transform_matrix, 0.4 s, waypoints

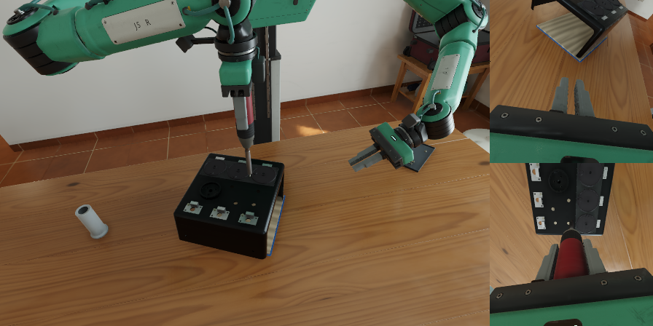R 514 -145 336, 0 0 -100, -97 26 0, 36. L 492 142 123, 0 -87 -49, -98 -10 17, 11. Camera 963 -194 624, -74 7 -67, 16 98 -8
right matrix: -0.260 -0.966 0.004 0.514 -0.966 0.260 0.001 -0.145 -0.002 -0.004 -1.000 0.336; gripper: 0.036
left matrix: 0.192 -0.981 0.003 0.492 -0.481 -0.097 -0.871 0.142 0.855 0.166 -0.491 0.123; gripper: 0.011

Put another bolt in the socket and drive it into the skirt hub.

right matrix: -0.261 -0.965 0.002 0.499 -0.965 0.261 -0.002 -0.220 0.001 -0.003 -1.000 0.335; gripper: 0.000
left matrix: 0.335 -0.942 -0.001 0.456 -0.695 -0.247 -0.675 0.240 0.636 0.227 -0.738 0.097
